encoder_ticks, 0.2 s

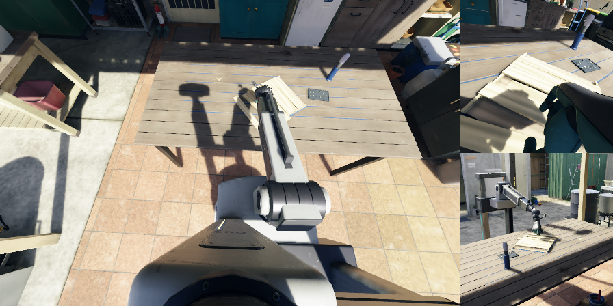R joints -2 71 108 -26 -43 82, 726 -14 49, 24 27 -93, 54 -84 -11, 24, tips 16 18 106, 16 78 105, 6 36 86, -8 32 78, -18 32 70. Torso joints 690. Base. Camera 10 173 884, 36 1 -93, 3 -100 0
2029,2861,108,1750,1562,2978,24,16,18,106,16,78,105,6,36,86,-8,32,78,-18,32,70,690,0,0,2048

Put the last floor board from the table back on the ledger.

1975,2843,83,1694,1562,3068,24,16,18,106,16,78,105,6,36,86,-8,31,77,-17,32,70,690,0,0,2048
